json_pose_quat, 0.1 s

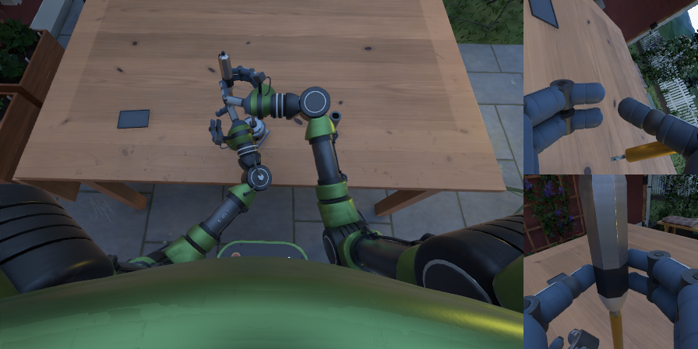R 561 103 294, 65 75 -10, 76 -65 1, 22, tips 0 -20 144, 12 20 146, -12 20 145. L 523 157 177, 69 69 -20, 56 -34 76, 11, tips 0 15 130, 12 -13 130, -12 -13 130. Base. Camera 89 2 825, 36 1 -93, 3 -100 0
{"right": {"position": [0.561, 0.103, 0.294], "rotation": [0.276, -0.673, -0.314, -0.610], "gripper": 0.022, "thumb": [0.000, -0.020, 0.144], "index": [0.012, 0.020, 0.146], "middle": [-0.012, 0.020, 0.145]}, "left": {"position": [0.523, 0.157, 0.177], "rotation": [0.029, 0.521, 0.575, 0.630], "gripper": 0.011, "thumb": [0.000, 0.015, 0.130], "index": [0.012, -0.013, 0.130], "middle": [-0.012, -0.013, 0.130]}, "base": [0.000, 0.000, 0.000]}

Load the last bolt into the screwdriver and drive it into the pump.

{"right": {"position": [0.542, 0.073, 0.251], "rotation": [0.284, -0.669, -0.324, -0.606], "gripper": 0.007, "thumb": [0.000, 0.004, 0.134], "index": [0.012, -0.001, 0.137], "middle": [-0.012, 0.000, 0.138]}, "left": {"position": [0.481, 0.189, 0.190], "rotation": [0.038, 0.528, 0.570, 0.629], "thumb": [0.000, 0.014, 0.130]}}
